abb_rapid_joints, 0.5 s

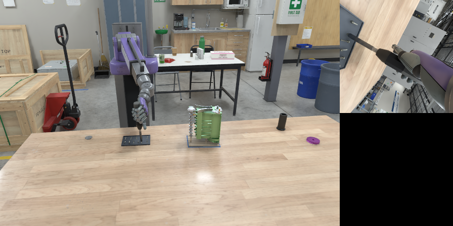R joints -15 72 111 -86 -30 13, 788 59 148, 54 -78 -32, 81 59 -8, 0, tips 65 96 79, 22 48 91, 5 39 86, -11 36 81, -28 43 77. Torso joints 679. Base. Camera 1829 171 659, -91 7 -42, 8 100 -1
MoveAbsJ [-15.0,72.1,111.4,-85.5,-30.0,13.2], vmax, fine, tool0;
g_MoveTo 0.0;
Set_thumb [65.2,96.1,79.1];
Set_index [21.5,48.1,91.0];
Set_middle [5.1,38.7,86.2];
Set_ring [-10.8,35.6,81.3];
Set_little [-28.3,43.1,77.3];
Set_torso [678.6];
Set_base [0.0,0.0,0.0];

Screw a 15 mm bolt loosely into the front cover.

MoveAbsJ [-19.4,75.4,132.7,-76.1,-48.8,10.2], vmax, fine, tool0;
Set_thumb [64.4,95.3,80.1];
Set_index [21.6,46.6,87.7];
Set_middle [5.1,37.4,80.9];
Set_ring [-10.9,35.0,77.7];
Set_little [-28.3,43.0,76.7];
Set_base [-0.2,-0.2,0.0];
